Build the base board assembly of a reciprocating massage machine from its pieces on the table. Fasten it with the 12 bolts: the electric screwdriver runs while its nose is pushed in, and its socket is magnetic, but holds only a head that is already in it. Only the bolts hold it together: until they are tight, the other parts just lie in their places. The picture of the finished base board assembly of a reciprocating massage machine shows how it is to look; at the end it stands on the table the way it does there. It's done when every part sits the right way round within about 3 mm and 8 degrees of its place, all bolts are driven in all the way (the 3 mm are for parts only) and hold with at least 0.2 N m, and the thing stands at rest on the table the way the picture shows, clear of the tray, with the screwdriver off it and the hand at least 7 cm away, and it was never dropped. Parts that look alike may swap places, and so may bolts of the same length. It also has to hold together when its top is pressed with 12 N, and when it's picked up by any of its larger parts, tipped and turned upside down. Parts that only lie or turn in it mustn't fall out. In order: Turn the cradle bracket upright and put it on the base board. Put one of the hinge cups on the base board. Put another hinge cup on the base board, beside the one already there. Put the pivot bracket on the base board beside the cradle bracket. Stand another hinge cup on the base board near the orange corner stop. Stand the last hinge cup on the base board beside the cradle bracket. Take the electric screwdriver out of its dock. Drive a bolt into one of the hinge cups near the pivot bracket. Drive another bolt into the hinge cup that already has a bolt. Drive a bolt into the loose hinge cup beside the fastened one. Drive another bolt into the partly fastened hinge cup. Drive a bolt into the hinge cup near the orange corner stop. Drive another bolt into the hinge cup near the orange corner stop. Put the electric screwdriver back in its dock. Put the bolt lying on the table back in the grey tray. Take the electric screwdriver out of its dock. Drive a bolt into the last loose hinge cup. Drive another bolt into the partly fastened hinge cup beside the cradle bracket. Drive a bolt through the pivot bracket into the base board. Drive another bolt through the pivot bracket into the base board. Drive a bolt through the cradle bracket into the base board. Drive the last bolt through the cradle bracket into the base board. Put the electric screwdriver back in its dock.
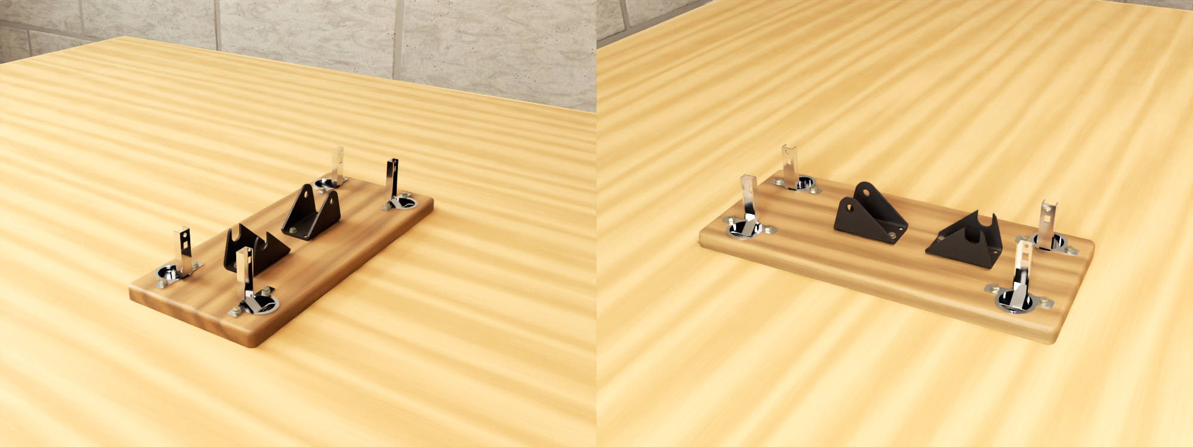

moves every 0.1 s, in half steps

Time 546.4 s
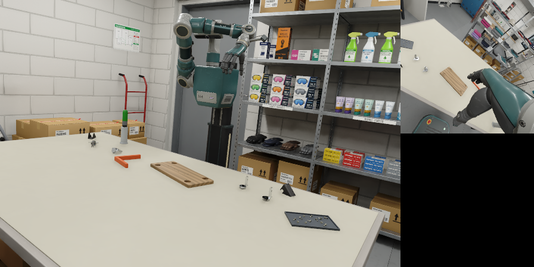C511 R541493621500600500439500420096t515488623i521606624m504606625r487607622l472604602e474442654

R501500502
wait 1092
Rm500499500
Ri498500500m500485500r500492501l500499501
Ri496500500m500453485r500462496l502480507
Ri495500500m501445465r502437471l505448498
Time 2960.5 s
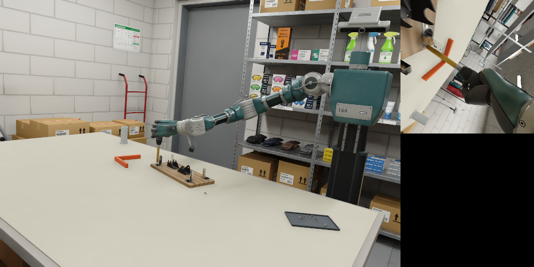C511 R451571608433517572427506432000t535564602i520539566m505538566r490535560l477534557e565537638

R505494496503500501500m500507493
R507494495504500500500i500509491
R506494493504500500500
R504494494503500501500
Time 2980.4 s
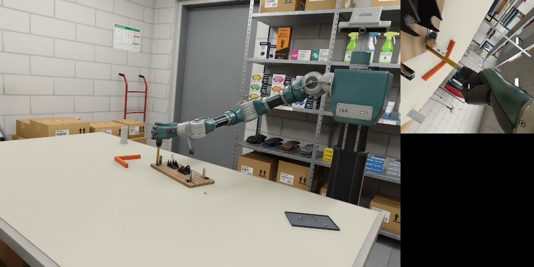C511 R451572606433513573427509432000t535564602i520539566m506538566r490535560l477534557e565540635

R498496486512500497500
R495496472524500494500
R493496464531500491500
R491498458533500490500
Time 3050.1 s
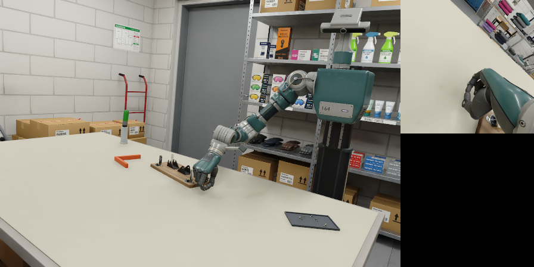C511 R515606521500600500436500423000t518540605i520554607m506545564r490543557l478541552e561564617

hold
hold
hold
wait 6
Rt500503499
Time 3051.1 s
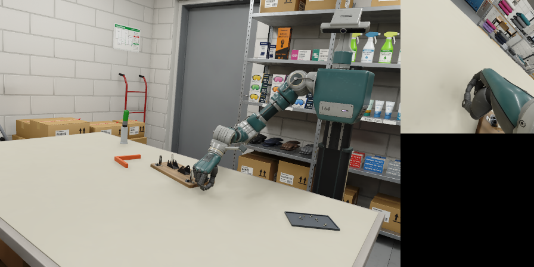C511 R515606521500600500436500423000t518540605i519554607m506545564r490543557l478541552e561564617

hold
hold
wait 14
Ri501496498
hold
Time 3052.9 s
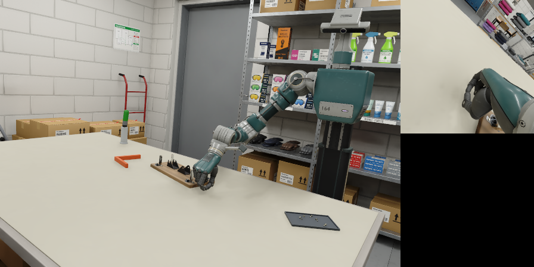C511 R515606521500600500436500423000t518541605i519554607m506545564r490543557l478541552e561564617

hold
hold
hold
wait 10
Rt501502499
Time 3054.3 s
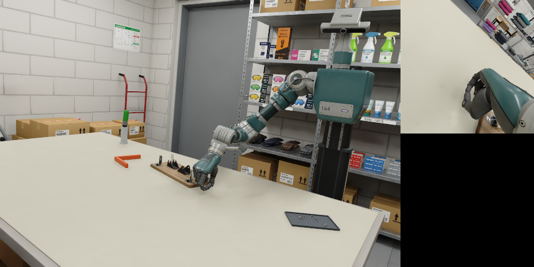C511 R515606521500600500436500423000t518541606i520553607m506545564r490543557l478541552e561564617

hold
hold
hold
hold
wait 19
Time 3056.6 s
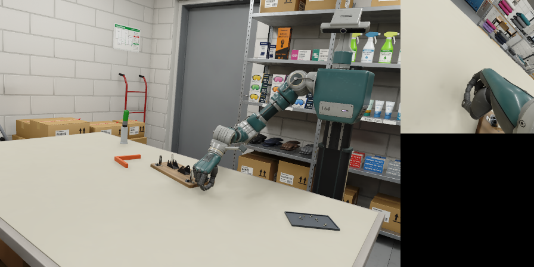C511 R515606521500600500436500423000t518540606i520553607m506545564r490543557l478541552e561564617

R503494501
R504484500
R511476495500494500500
R526472485500486500500
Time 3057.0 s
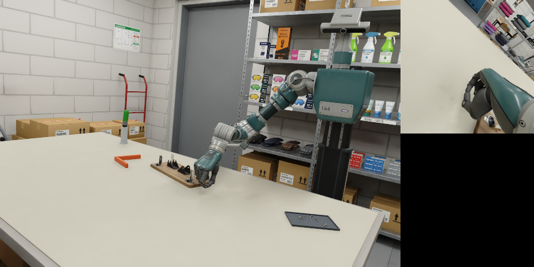C511 R516602520500600500439500421000t518540606i520553607m506545564r490543557l478541552e560563617

R546478476501478502500
R566486466498470501500
R577496461500464500500
R582498459500462500500
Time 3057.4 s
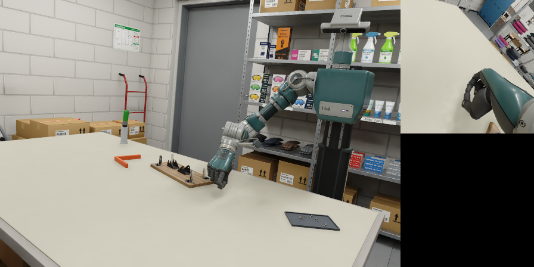C511 R530600513499600500459500409000t518540606i520553607m506545564r490543557l478541552e560563615

R584500458500460500500
R583498456500460500500
R582498459500460500500
R582498459499462498500
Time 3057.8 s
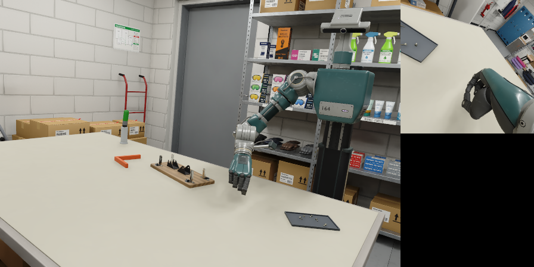C511 R548600503499600500488500401000t518540606i520553607m506545564r490543557l478541552e561564609

R583498460499462498500
R582498459500460500500
R582500459500460500500
R582498459499462498500
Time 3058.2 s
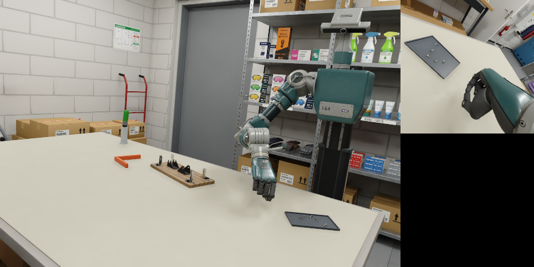C511 R566600494499600500518500402000t518540606i520553607m506545564r490543557l478541552e562565600

R583498460499462498500
R583498460498462501500
R583500460498462501500
R580498459500462500500
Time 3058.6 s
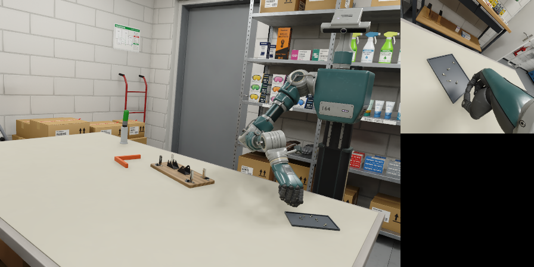C511 R582600486499600499542499409000t518540606i520553607m506545564r490543557l478541552e565564588

R575504462500464500500
R565514468500472500500
R547524478500482500500
R528528488
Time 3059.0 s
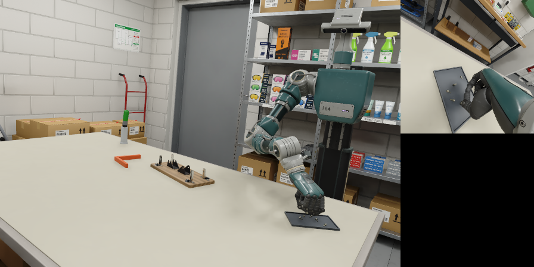C511 R596603479499600500561500420000t518540606i520553607m506545564r490543557l478541552e570564577

R513528495
R506524499
R503518501i500497497
R502512499
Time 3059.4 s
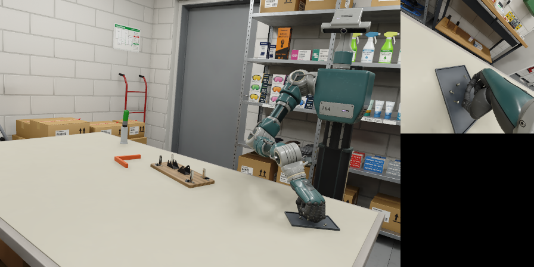C511 R597609478499600499561500421000t518540606i519553607m506545564r490543557l478541552e572565577

R502506499
R501502502500498500500t500502500
R501500502
hold
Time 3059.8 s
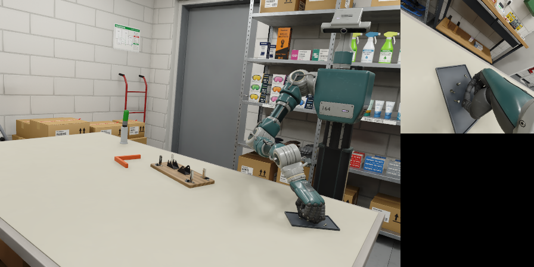C511 R597610478500600499562500421000t518540606i519553607m506545564r490543557l478541552e572565577

hold
hold
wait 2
Rt500501500i500498499
Rt500499500i500501500
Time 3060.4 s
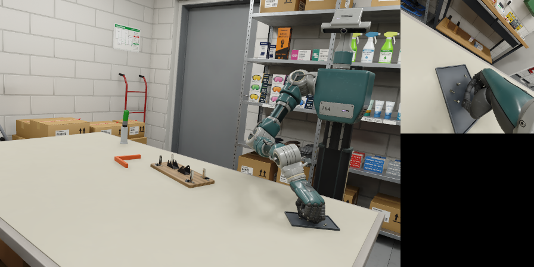C511 R597610478500600499562500421000t518540606i519554607m506545564r490543557l478541552e572565577

hold
Rt500498500i500502500
Rt500496500i500504500m500500502r500499502l500499501
Rm500501504r500500503l500500503
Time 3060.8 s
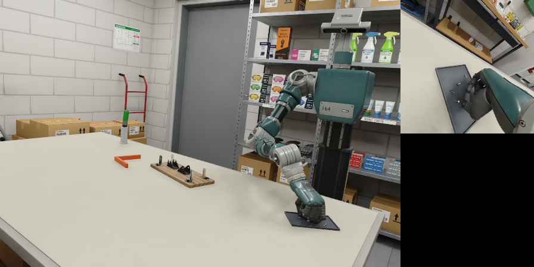C511 R597610478500600499562500421000t518538606i519557607m506545565r490542558l478541552e572565577

Rt499497501i499503501m500500506r500498506l500499504
Rm500500506r500499504
R503492501t499497501i499503501r500500503l501498504
R503482501t500497500r500500502
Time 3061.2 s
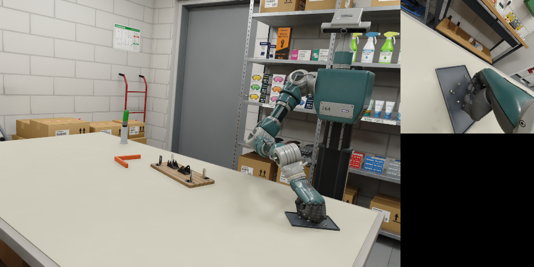C511 R597608478500600499562500421002t517535607i518560608m506545571r490541563l478539557e572565577

R502468499m500500502r500500502l501499503
R502454499r500500502
R502456499r500500502
R502468499m500500501l500500501
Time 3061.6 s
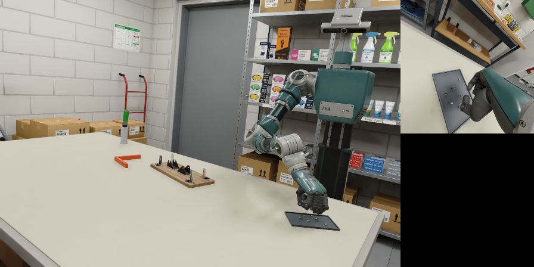C511 R597600478499600499562500421005t518533606i518561608m506544573r490541565l479539559e570563576

R503482501r500499501
Rm500499501
Rm500499501
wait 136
Rt500499501i500501502m500500501
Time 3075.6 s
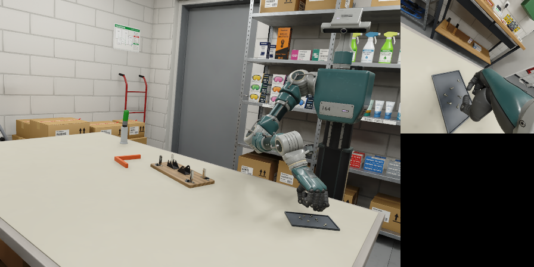C511 R597599478500600499562500421004t518533607i518561608m506543574r490540566l479539560e569562576

Rt500493509i498510511m499501511r500500503l500500501
Rt500477517i498525517m498509532r500501525l501498514
Rt500464516i501537513m497538547r498526550l499510538
Rt499467508i503530505m498560538r497557551l494542547
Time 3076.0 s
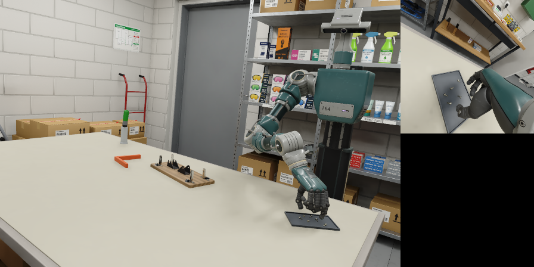C511 R597599478500600499562500421042t518512623i516586625m505552606r490541592l480537576e569562576

Rt498476500i505517500m499553519r497559531l492562529
Rt498488498i503506499m501527504r500543506l494552507
Ri502504499m501510500r501516498l499526495
Rr501509498l501509496
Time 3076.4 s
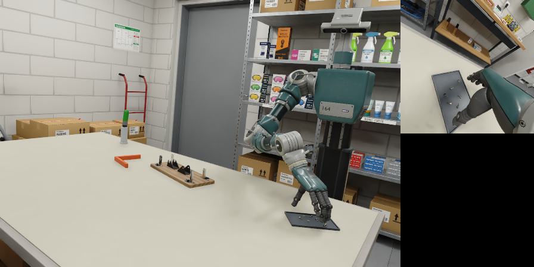C511 R597599478500600499562500421096t516488623i521602625m504604626r488603622l472600605e569562576

Rl500506497
hold
hold
hold
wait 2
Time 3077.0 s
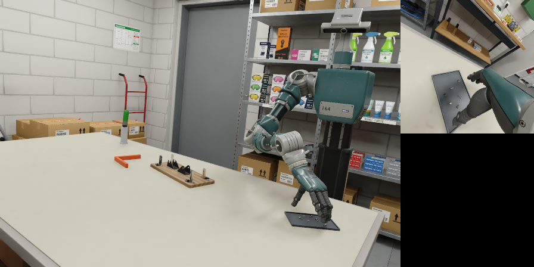C511 R597599478500600499562500421096t515487623i521604625m504606626r488607621l472604602e569562576

R501496502
R499488507499502503500
R493476514501506506500
R484462524502508510500
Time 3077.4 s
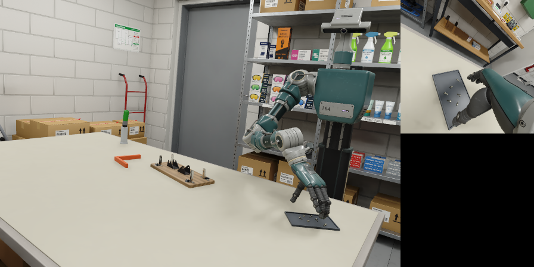C511 R595595480496600500559502419096t515487623i521604625m504606626r488607621l472604602e568562577

R477448532502508514500
R474440535502508514500
R471444539504510516500
R465456545503514518500
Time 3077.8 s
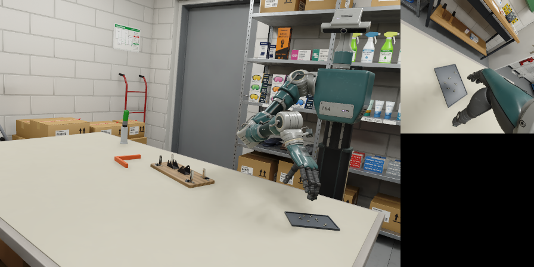C511 R589584487487599501554508416096t515487623i521604625m504606626r488607621l472604602e562559581

R459468552505516522500
R452482562506516525500
R448494566505518528500
R445498569505520528500
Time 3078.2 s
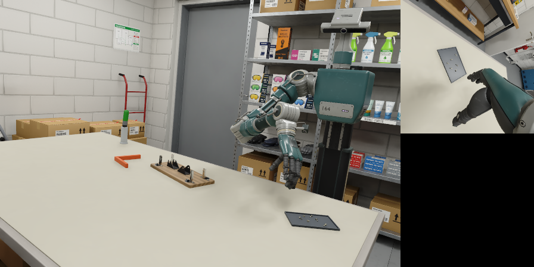C511 R576580503467594508537521410096t515487623i521604625m504606626r488607621l472604602e555556590

R443498570506520530500
R443500570506520530500
R443500570506520530500
R445500569506518530500
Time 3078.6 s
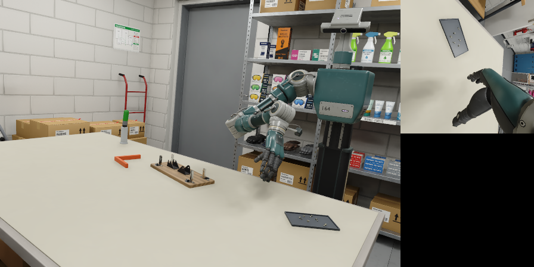C511 R562579518449584518518530406096t515487623i521604625m504606626r488607621l472604602e550553602

R444498567506518530500
R444498567505520528500
R445498569505520528500
R445498569506520530500
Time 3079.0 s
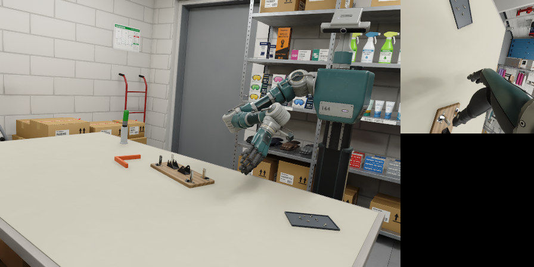C511 R548578534436571529497535406096t515487623i521604625m504606626r488607621l472604602e547549614

R443500570506520530500
R443500570504520531500
R443500570504520531500
R442500568506520530500
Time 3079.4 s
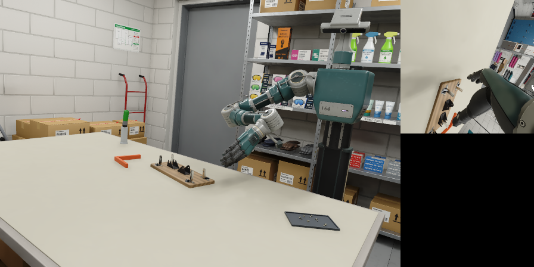C511 R536578548428556540477535409096t515487623i521604625m504606626r488607621l472604602e546544625

R442500568506520530500
R442500568505520528500
R439498567505520528500
R439498567506520530500
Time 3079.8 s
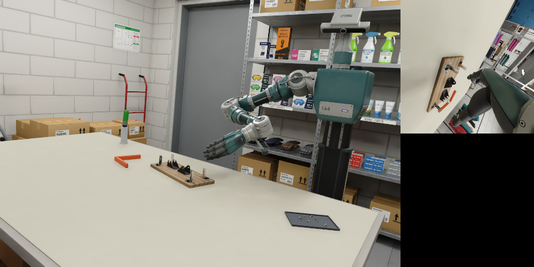C511 R520577565425536555454531417096t515487623i521604625m504606626r488607621l472604602e545539635

R440500569506518530500
R440498569504518529500
R442498568504520529500
R443498565505520528500
